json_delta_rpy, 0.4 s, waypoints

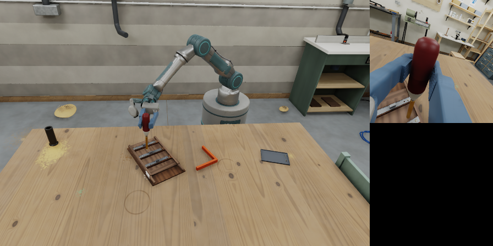R 566 -595 997, 96 -21 -16, -21 -98 3, 32. Base. Camera 1516 -536 1654, -82 13 -56, 13 99 3

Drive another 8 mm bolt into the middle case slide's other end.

{"arm": {"position": {"x": -7.9, "y": -25.7, "z": -23.7}, "rotation": {"roll": 2.0, "pitch": -1.7, "yaw": -4.2}, "grip": 0.26}}
